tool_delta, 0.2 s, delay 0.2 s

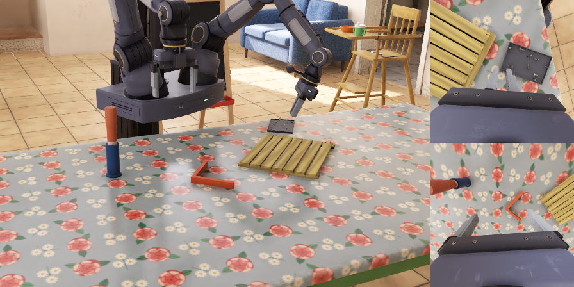R -109 423 1537, 0 100 0, 87 0 49, 110. L 303 603 1918, -37 93 -1, -5 -1 100, 16. Base. Camera 1446, 1 36 93, 100 -2 0

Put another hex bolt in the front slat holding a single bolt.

R500501500500500500501 L498568532498554504500 B500500500
